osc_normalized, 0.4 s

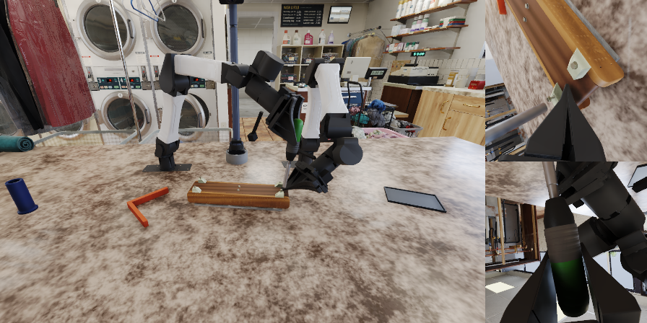R 373 152 977, 54 67 -51, -81 58 -10, 33. L 350 140 821, 22 -77 -61, -10 60 -79, 0. Camera 922 -11 1167, -91 4 -41, 5 100 -1

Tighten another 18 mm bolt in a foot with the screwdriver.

[-0.001, -0.015, -0.017, -0.007, 0.005, -0.003, 0.40, 0.000, 0.000, 0.000, 0.000, 0.000, 0.000, 1.00]
